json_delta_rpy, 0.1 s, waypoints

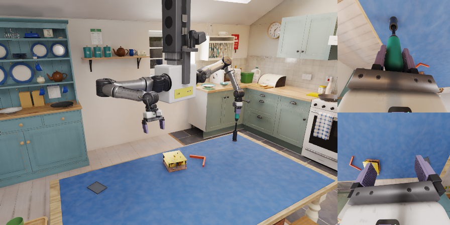R 330 -499 453, 17 -3 -98, -17 -99 0, 94. L 244 563 294, 0 0 -100, 72 -70 0, 36. Base. Camera 1204 -1195 912, -70 65 -31, 68 73 -1

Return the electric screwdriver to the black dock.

{"right": {"position": {"x": -0.2, "y": -0.3, "z": 0.1}}, "left": {"position": {"x": -1.0, "y": 0.8, "z": -35.1}, "grip": 0.00}, "base": {"forward": 0.0, "left": -0.2, "turn_left": 0.0}}
